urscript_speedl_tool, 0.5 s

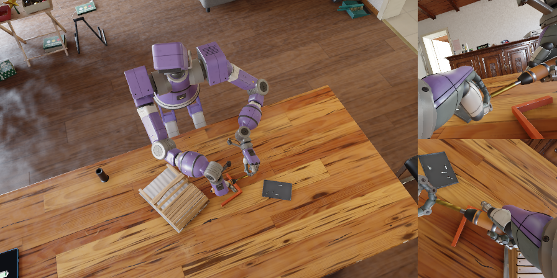R -49 1559 709, -12 83 55, 35 55 -76, 0, tips 66 96 79, 21 31 75, 5 28 62, -11 27 54. L 98 1557 753, -9 75 -66, -53 53 67, 0, tips 17 -40 106, 19 -51 108, 7 -45 62, -10 -43 56. Base. Camera 2397, -6 84 53, 100 7 0

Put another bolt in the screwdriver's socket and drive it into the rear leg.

speedl(in_tool([0.000, 0.000, 0.000, 0.00, 0.00, 0.00]), a=5) # right
rq_move(255) # right
set_thumb([0.000, 0.000, 0.000]) # right
set_index([0.000, 0.000, 0.000]) # right
set_middle([0.000, 0.000, 0.000]) # right
set_ring([0.000, 0.000, 0.000]) # right
speedl(in_tool([0.004, -0.004, 0.000, 0.00, 0.00, 0.00]), a=5) # left
rq_move(254) # left
set_thumb([0.000, 0.000, 0.000]) # left
set_index([0.000, 0.000, 0.000]) # left
set_middle([0.000, 0.000, 0.000]) # left
set_ring([0.000, 0.000, 0.000]) # left
set_base([0.000, 0.000, 0.000])
